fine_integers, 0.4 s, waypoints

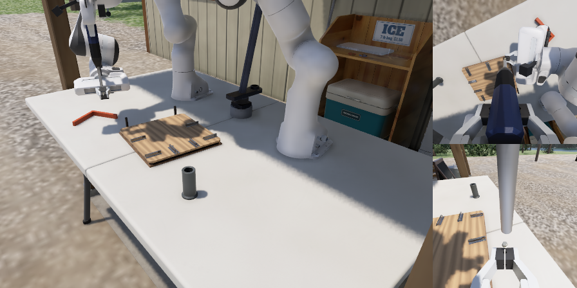R 544 -177 171, 35 90 -26, 93 -36 0, 2. L 550 -164 400, 0 -1 -100, -37 -93 0, 33. Camera 945 966 587, -56 -67 -48, -77 64 0
54372,-17688,17143,-16999,-11616,-13038,166,54962,-16377,40031,30799,-5917,29,3344

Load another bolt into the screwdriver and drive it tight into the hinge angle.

54619,-17471,17117,-17058,-11507,-13150,10,54968,-16377,40129,30849,-5647,20,0
